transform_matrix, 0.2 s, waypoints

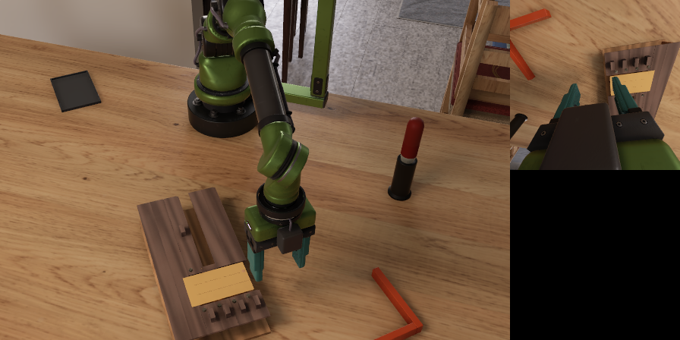R 480 262 118, 1 0 -100, 63 -78 0, 62. Camera 1050 395 856, -70 -21 -68, -29 96 1
matrix: 0.777 0.630 0.005 0.480 0.630 -0.777 0.002 0.262 0.005 0.002 -1.000 0.118; gripper: 0.062

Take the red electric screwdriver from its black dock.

matrix: 0.749 0.663 0.005 0.368 0.663 -0.749 0.002 0.317 0.005 0.002 -1.000 0.174
